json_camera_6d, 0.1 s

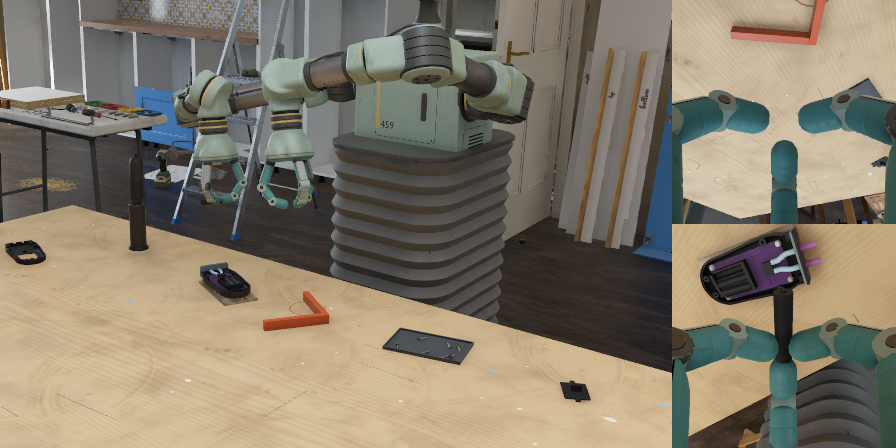R -250 -45 1896, 6 99 14, 36 -16 92, 9, tips 0 -13 132, 11 6 132, -10 5 132. L -80 -32 1695, 8 99 8, 57 -12 81, 22, tips 0 19 133, 16 -10 133, -17 -9 133. Base. Camera 689, 3 -96 -29
{"right": {"position": [-0.250, -0.045, 1.896], "rotation": [-0.932, 0.007, 0.363, 0.357, -0.156, 0.921], "gripper": 0.009, "thumb": [0.000, -0.013, 0.132], "index": [0.011, 0.006, 0.132], "middle": [-0.010, 0.005, 0.132]}, "left": {"position": [-0.080, -0.032, 1.695], "rotation": [-0.815, 0.022, 0.579, 0.574, -0.116, 0.811], "gripper": 0.022, "thumb": [0.000, 0.019, 0.133], "index": [0.016, -0.010, 0.133], "middle": [-0.017, -0.009, 0.133]}, "base": [0.000, 0.000, 0.000]}

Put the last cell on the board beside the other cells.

{"right": {"position": [-0.240, -0.005, 1.870], "rotation": [-0.728, -0.003, 0.686, 0.681, -0.128, 0.721], "gripper": 0.000, "thumb": [0.000, -0.010, 0.130], "index": [0.009, 0.003, 0.130], "middle": [-0.010, 0.005, 0.132]}, "left": {"position": [-0.080, -0.032, 1.695], "rotation": [-0.815, 0.021, 0.579, 0.573, -0.116, 0.811], "gripper": 0.022, "thumb": [0.000, 0.019, 0.133], "index": [0.016, -0.010, 0.133], "middle": [-0.017, -0.009, 0.132]}, "base": [0.000, 0.000, 0.000]}
